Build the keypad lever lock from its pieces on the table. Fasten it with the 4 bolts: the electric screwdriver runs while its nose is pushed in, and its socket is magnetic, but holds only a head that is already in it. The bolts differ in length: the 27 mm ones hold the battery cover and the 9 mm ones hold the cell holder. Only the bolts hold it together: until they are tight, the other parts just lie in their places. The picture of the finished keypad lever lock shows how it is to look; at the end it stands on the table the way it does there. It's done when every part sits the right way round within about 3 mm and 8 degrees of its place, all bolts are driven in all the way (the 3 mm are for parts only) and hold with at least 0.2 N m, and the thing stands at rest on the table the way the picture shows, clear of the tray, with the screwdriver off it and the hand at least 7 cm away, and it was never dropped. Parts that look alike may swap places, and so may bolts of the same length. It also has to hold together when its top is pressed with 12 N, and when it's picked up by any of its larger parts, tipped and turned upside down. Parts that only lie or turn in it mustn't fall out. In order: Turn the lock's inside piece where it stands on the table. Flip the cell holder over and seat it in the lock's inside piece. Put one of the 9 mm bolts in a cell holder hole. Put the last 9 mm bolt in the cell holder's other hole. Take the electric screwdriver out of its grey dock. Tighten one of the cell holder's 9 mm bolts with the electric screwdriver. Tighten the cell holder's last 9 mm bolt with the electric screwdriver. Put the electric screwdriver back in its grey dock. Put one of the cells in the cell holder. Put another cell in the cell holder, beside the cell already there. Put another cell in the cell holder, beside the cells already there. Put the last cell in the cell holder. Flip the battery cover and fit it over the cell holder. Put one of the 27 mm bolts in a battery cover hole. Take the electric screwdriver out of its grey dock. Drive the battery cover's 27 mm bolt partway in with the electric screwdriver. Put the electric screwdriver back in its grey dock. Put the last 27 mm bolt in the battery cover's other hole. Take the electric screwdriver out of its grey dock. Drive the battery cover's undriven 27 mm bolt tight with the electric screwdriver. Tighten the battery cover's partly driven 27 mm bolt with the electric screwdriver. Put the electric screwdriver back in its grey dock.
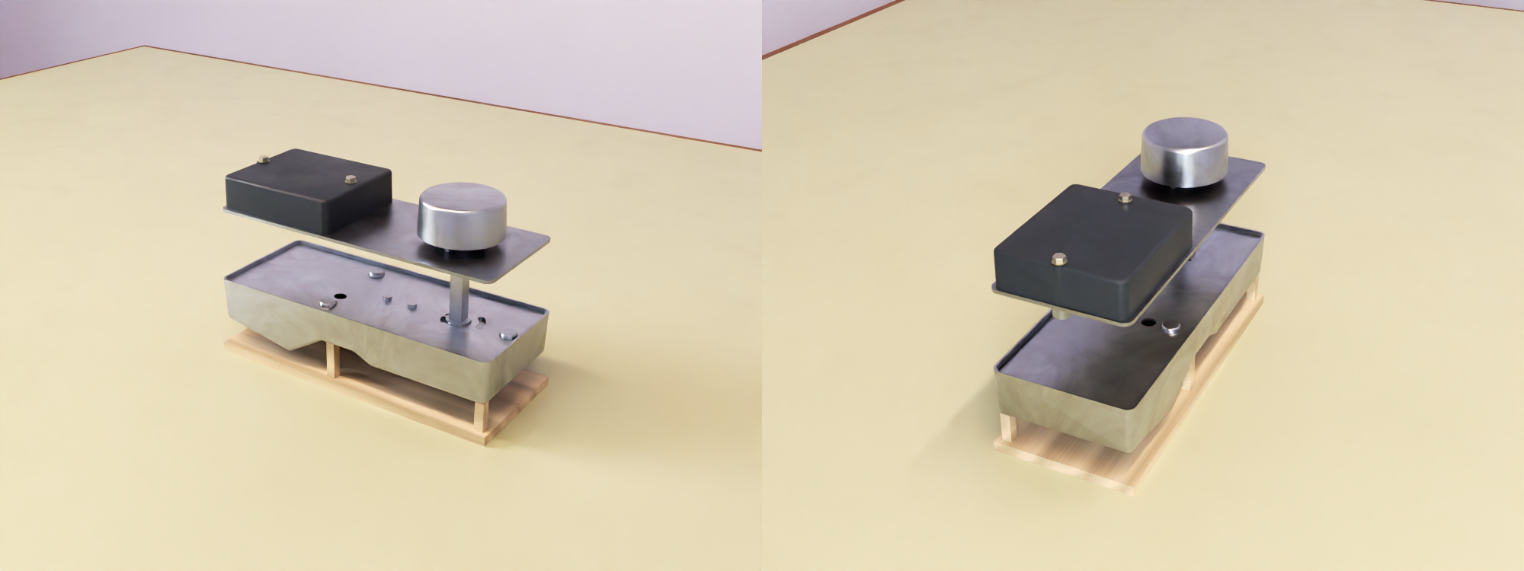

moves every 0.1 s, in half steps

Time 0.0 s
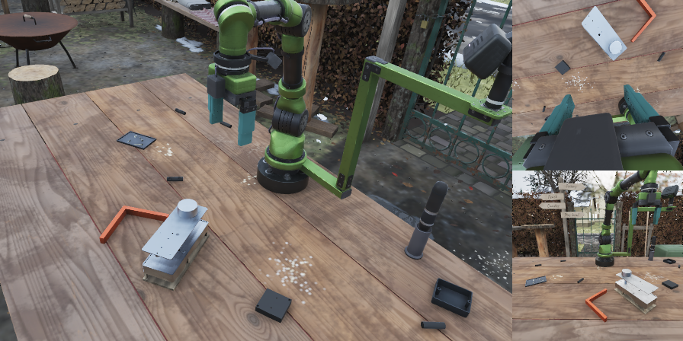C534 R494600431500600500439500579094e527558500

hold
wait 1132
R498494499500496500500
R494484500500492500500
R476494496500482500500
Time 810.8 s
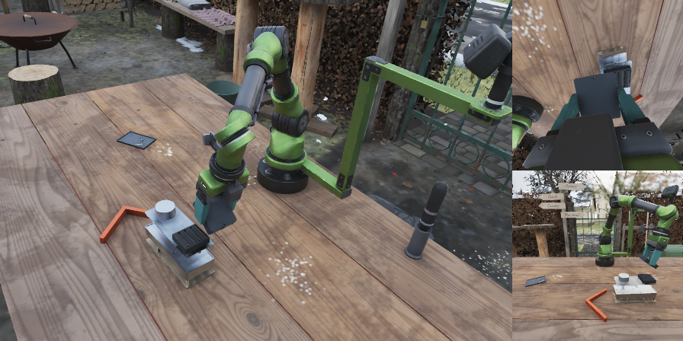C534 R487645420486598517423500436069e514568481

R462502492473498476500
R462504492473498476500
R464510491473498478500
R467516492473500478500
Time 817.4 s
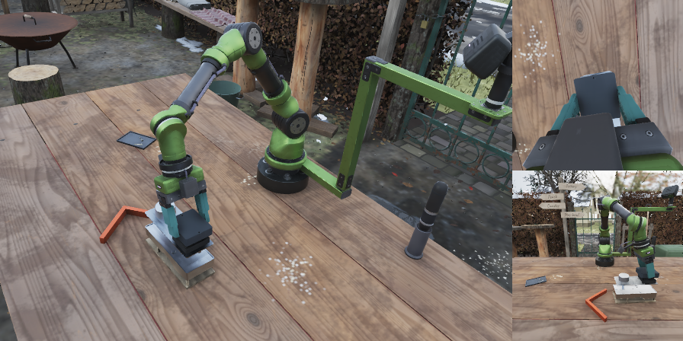C534 R475654416520595477424500435069e498570493

R500510500
R502516499499498498500
R501512498
hold
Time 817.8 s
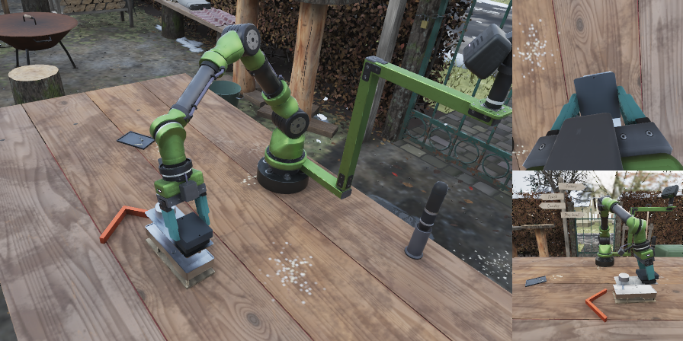C534 R475656416521595477425501434069e497571493

R499502498
R500502500
R500504500
hold
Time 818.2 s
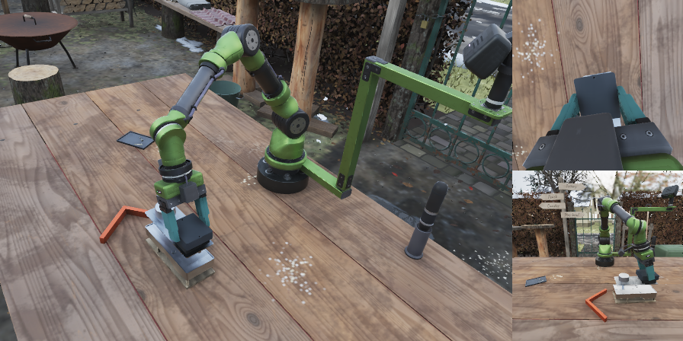C534 R475657416521595477425500434069e496571492

R500504500
hold
R500504500
hold
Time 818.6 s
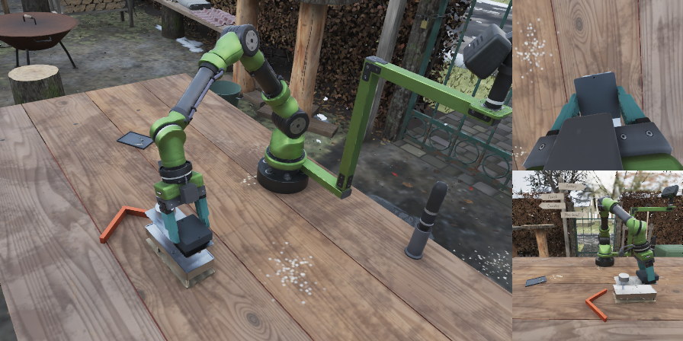C534 R475658416521595477425500434069e496572492

R500504500
hold
R500504500
hold
R500506500
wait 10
R501502502
R501498502
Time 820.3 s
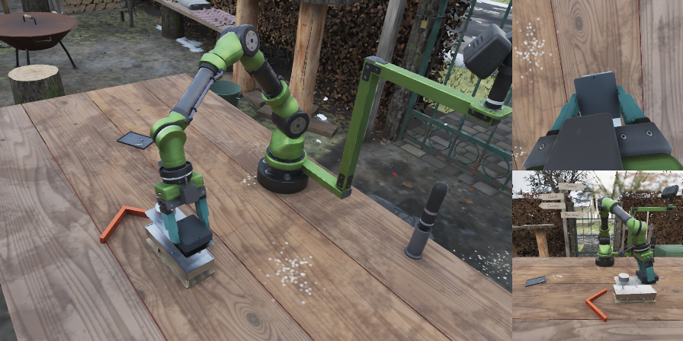C534 R475658416521595477425501434069e496572492

hold
R500502500
R500504500
R500504500
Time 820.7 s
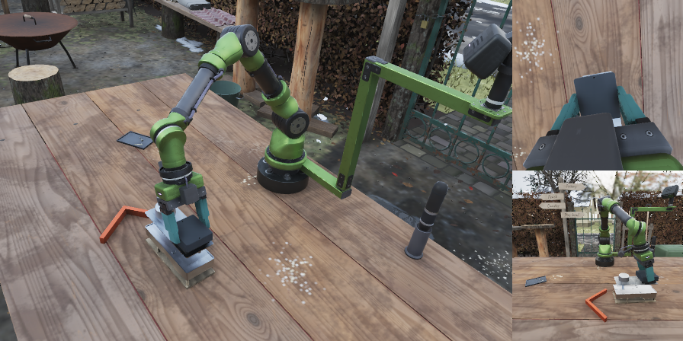C534 R475658416521595476425500434069e496572492

hold
R500504500
hold
R502502499
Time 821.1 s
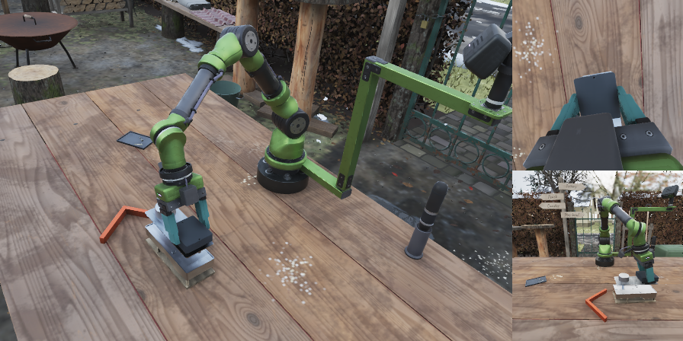C534 R475659416521595477425500434069e496572492

R502502499
R500504500
R500504500
hold
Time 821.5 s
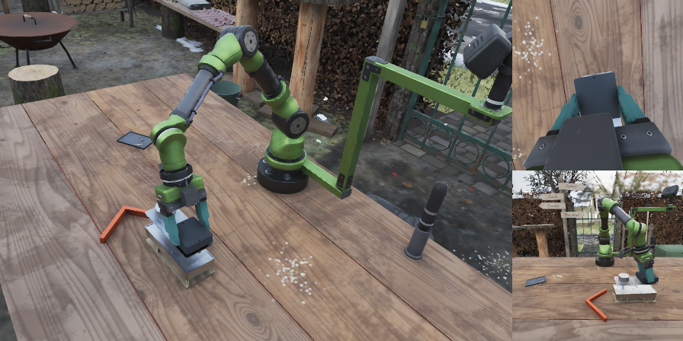C534 R475659416521595477425500434069e496572492

R500502500
R500504500
hold
R500502500
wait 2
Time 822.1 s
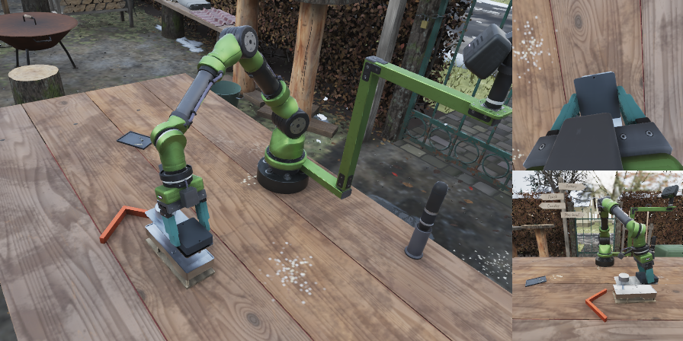C534 R475660416521595477425501434069e495572492

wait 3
R500500500
R500502500
R500504500
R500504500
R500504500
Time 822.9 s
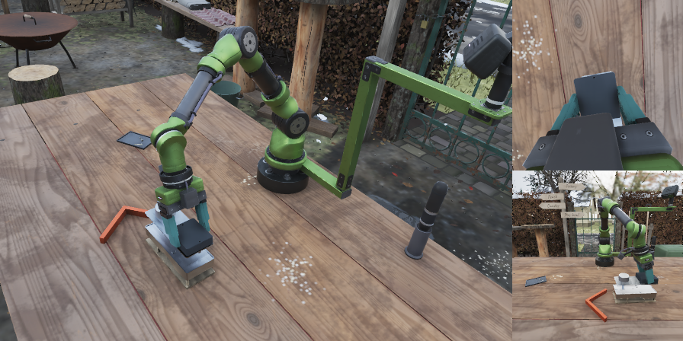C534 R475661416521595477425500434069e495572492

hold
hold
R500500500
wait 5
R500502500
hold
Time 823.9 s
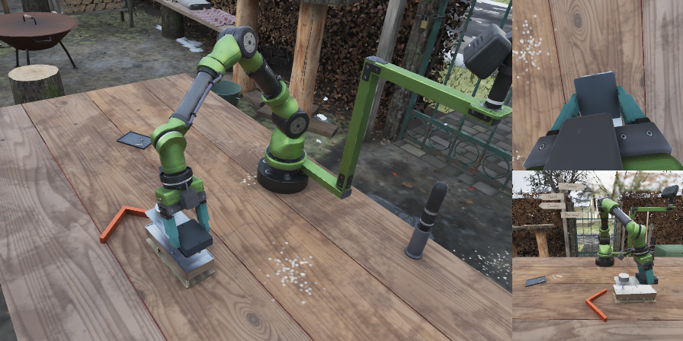C534 R475661416521595477425500434069e495573492

R500504500
hold
R500504500
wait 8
R500506500498500501514
R500506500498500501512
hold
hold
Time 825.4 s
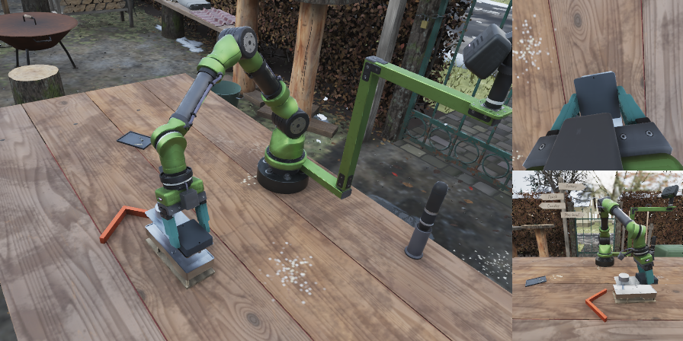C534 R475661416521595477425501434069e495573491

hold
hold
hold
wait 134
R500498500
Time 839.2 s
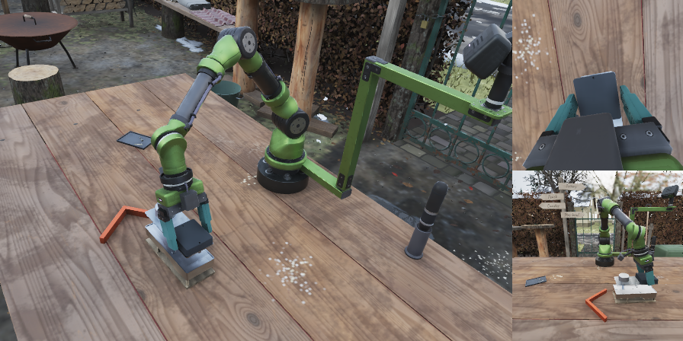C534 R475662416521595476425500434081e495573492

R500484500
R500468500500502500500
R498470501500512500500
R498480501500526500500
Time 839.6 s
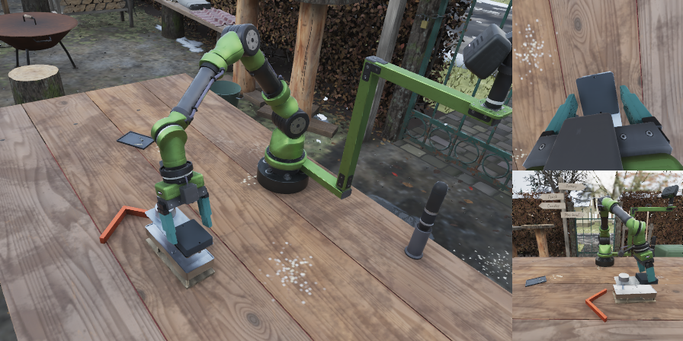C534 R475658416521595476424500435081e497571493

R497488503500534500500
R495490504500536500500
R493492506500538500500
R492492508500538500500
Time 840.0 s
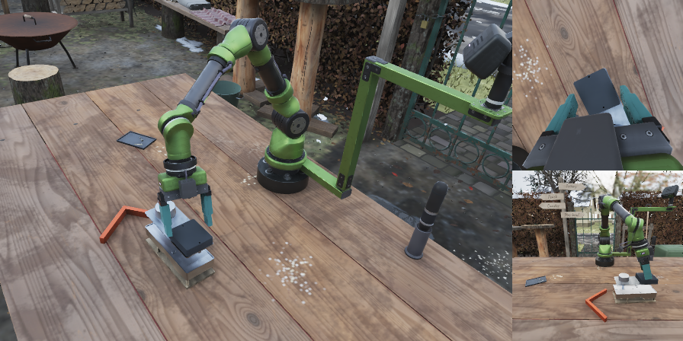C534 R474655417513595471408500460081e502567495

R491492513500536500500
R494492514500536500500
R492492515500538500500
R488494518500538500500
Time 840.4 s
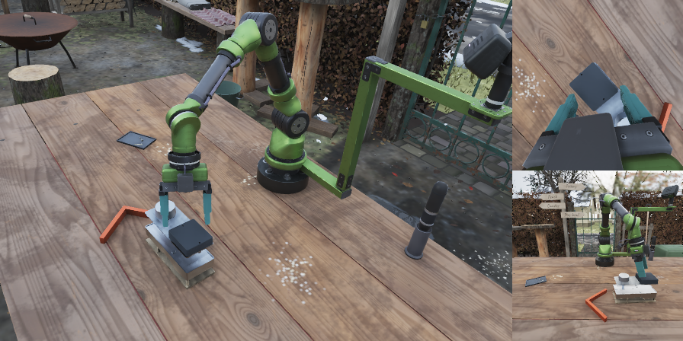C534 R472653420504595468401500488081e507564497

R489496520500536500500
R489494520500536500500
R487494522500536500500
R487494522500536500500
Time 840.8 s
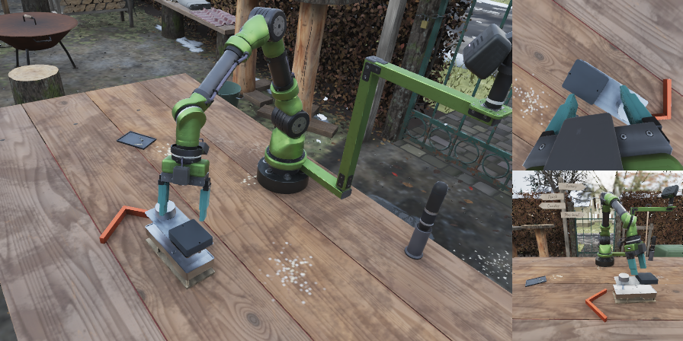C534 R470652424495595469401500515081e512562499

R488494524500538500500
R487496526500538500503
R485496529500536500500
R486498531500536500495
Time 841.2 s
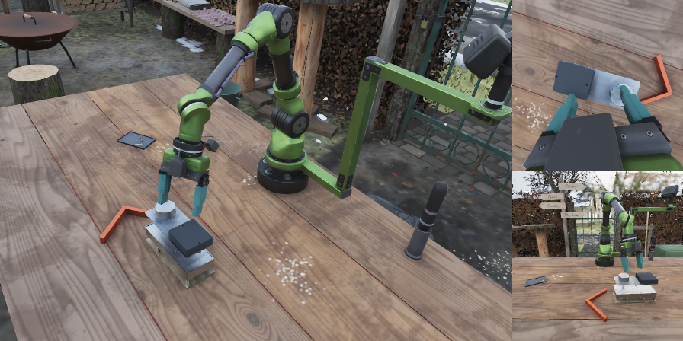C534 R467651430487595471410500543081e517560501

R486496531500536500500
R486496533500536500492
R482496534500538500500
R482498534500538500485
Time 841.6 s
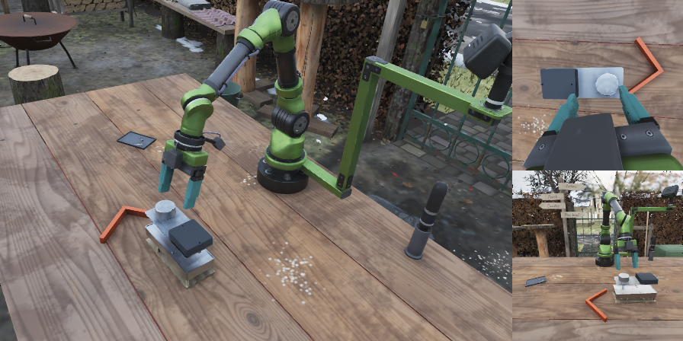C534 R463650437479595476425501566072e520559503

R481498536499536502500
R482500540499536502497
R482500540500538500500
R480498541500538500497
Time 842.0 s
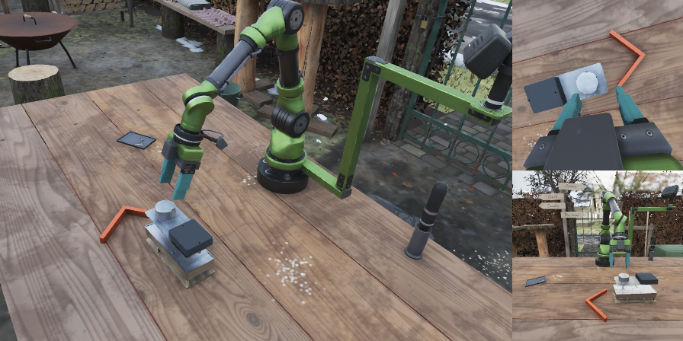C534 R459650445472594482447501585066e523558505

R481500545500538500500
R480500547501536502496
R480498547501536502500
R480498549501538502496
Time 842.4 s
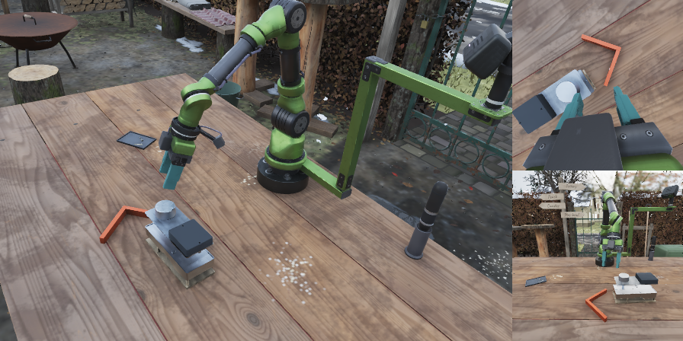C534 R455650455467594490472500596059e524558507

R479500551501538502500
R475500554501536502496
R474500557499536502500
R475502559499536504495
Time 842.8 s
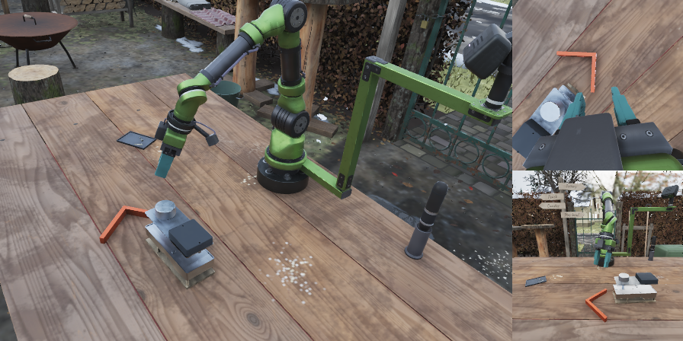C534 R450650466465594499497500600051e524557508

R475504561501536504500
R476504565501536504495
R473504569501538504500
R470506572503538503495
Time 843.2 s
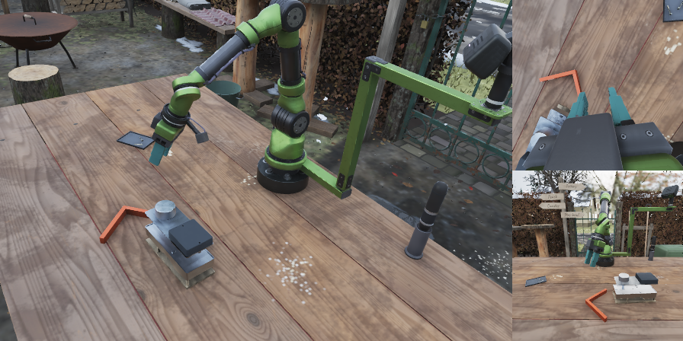C534 R444651481463592510528501596041e523557509

R467508575503536503500
R466508582504536505493
R464510589504536507500
R463512593504534507493
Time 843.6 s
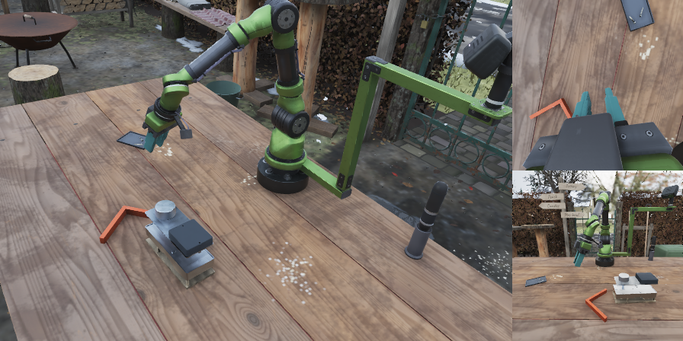C534 R436653499465591522554500584029e519558508

R462512595504532507500
R460512598506530509493
R460514598508528508500
R462518595508524508497
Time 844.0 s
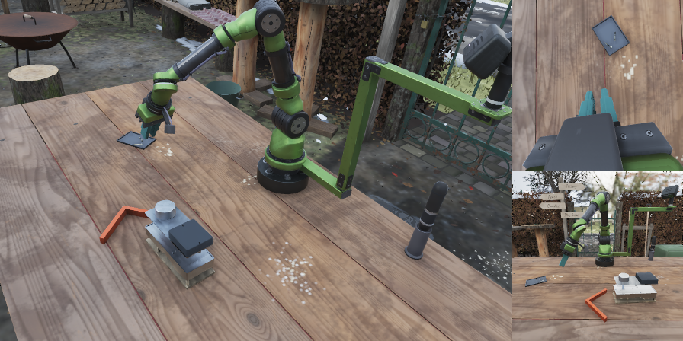C534 R428656521466588534572500570015e511561506

R461520594508520508500
R461522594511518509500
R463526593513516509500
R463530591513512509500
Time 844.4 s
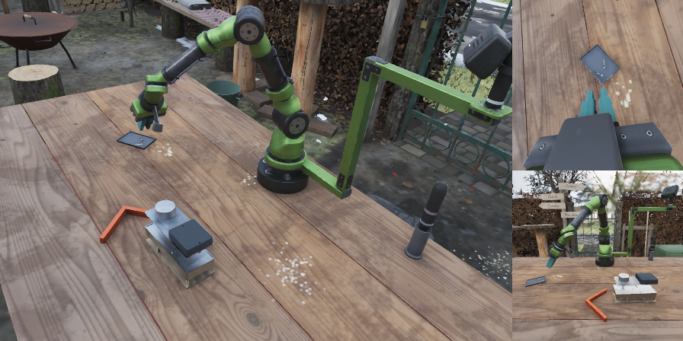C534 R419661541467583546581500559012e500566505

R462536587513510511500e438538494
R463542585516508512500
R468550573518506512500
R476554556518502512500
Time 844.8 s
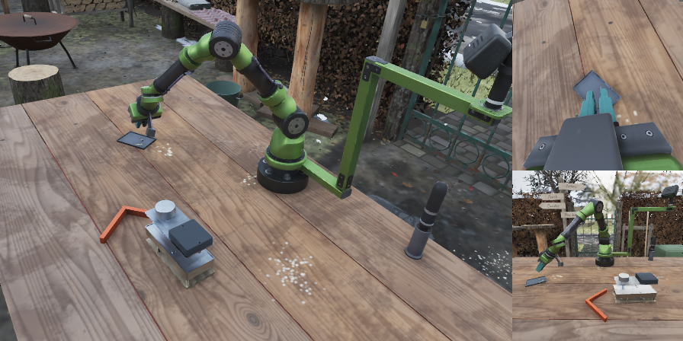C534 R412670560464574557585500553012e486577501

R484546533515500508500
R491534513510498506500
R496518501505498505500
R500506500
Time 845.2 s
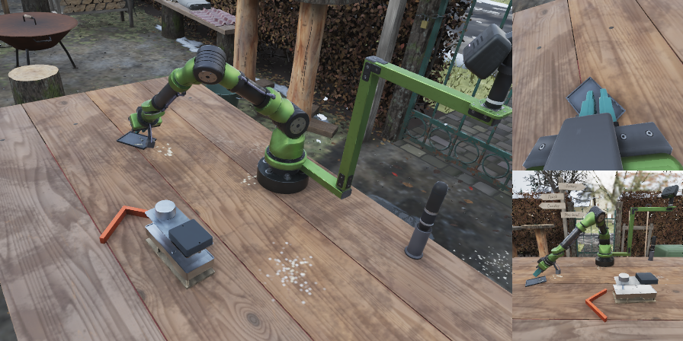C534 R409678565461567563585500553012e478588492

hold
hold
hold
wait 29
R499508498
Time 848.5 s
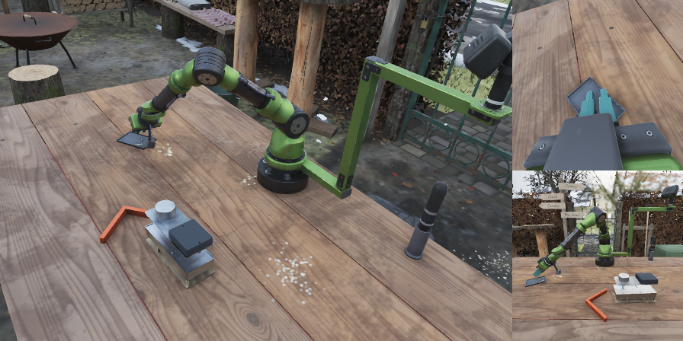C534 R410678565460567563585500553012e478588491

R501518496
R501524496
R503526497
R501524498
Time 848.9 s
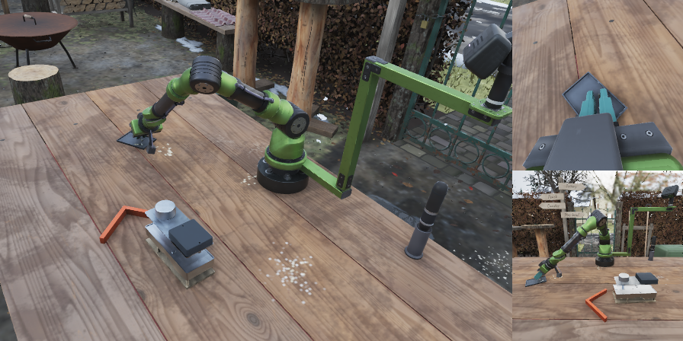C534 R410683564460567563585500553012e476593488

R501516498
R499508498
hold
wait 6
R502504499500500500488
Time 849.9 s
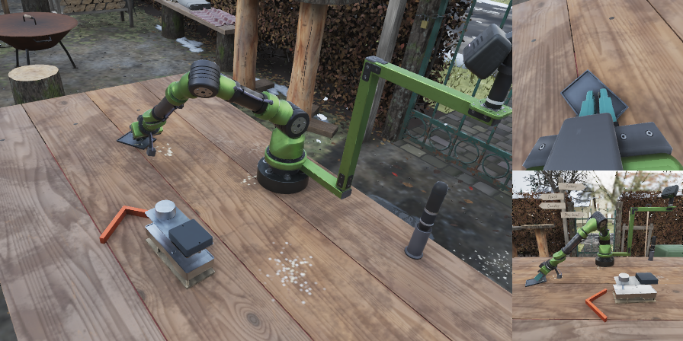C534 R410684564460567563585500553012e476595487

hold
hold
hold
hold
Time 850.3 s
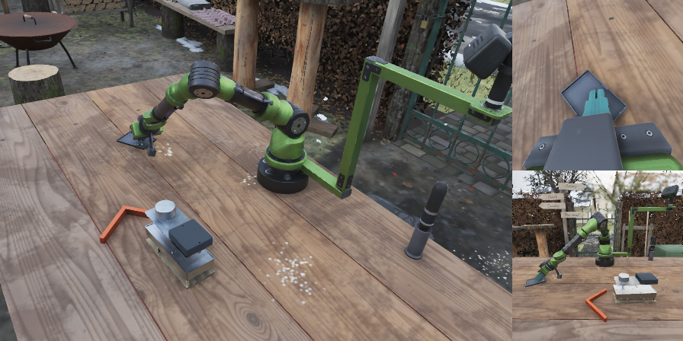C534 R410684564460567563585500553002e476595486

hold
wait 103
R500498500
R499484498498500501500
R499464496495504504500
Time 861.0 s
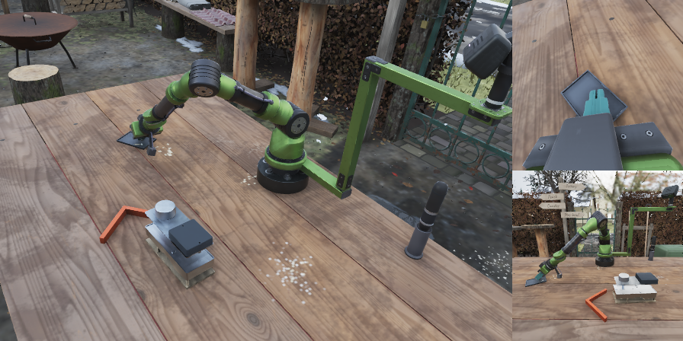C534 R410683564460567563585501553002e476594487

R498448486486508510500
R494438471480512518500
R487434444476510519500
R483436424476506517500
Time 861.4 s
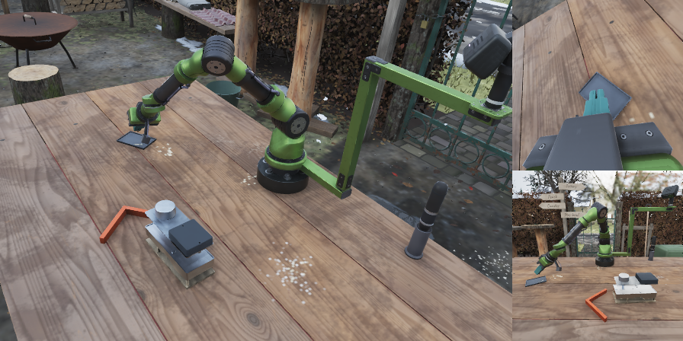C534 R409670556457570556587517546002e485580494

R484442411477502513500
R488452404478500510500e548458518
R492460401481498507500
R493466400483494505500
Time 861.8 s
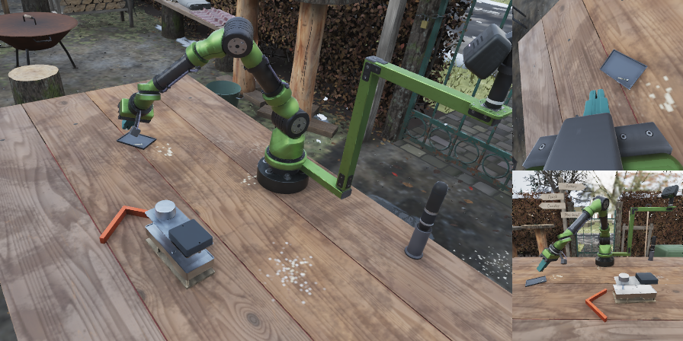C534 R406659536451575544585531541002e496570497

R497470399482492501500
R501472398481492499500
R507474397483492498500
R513476395485490498500
